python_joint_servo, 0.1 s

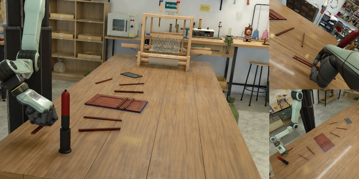R joints 28 25 77 38 -96 -68, 613 -130 52, -9 8 -99, 66 75 0, 0, tips 22 43 128, 25 69 130, 8 54 76, -14 52 68. Torso joints 643. Base. Camera 1776 -464 566, -81 52 -28, 53 85 7
arm.servo_j([0.482, 0.438, 1.336, 0.660, -1.678, -1.178])
arm.gripper.move(0.000)
arm.move_thumb(0.022, 0.043, 0.128)
arm.move_index(0.025, 0.069, 0.130)
arm.move_middle(0.008, 0.054, 0.076)
arm.move_ring(-0.014, 0.052, 0.068)
torso.move(0.643)
base.move(0.000, 0.000, 0.000)

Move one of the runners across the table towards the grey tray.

arm.servo_j([0.428, 0.368, 1.448, 0.674, -1.747, -1.174])
arm.move_thumb(0.023, 0.048, 0.126)
arm.move_index(0.026, 0.064, 0.127)
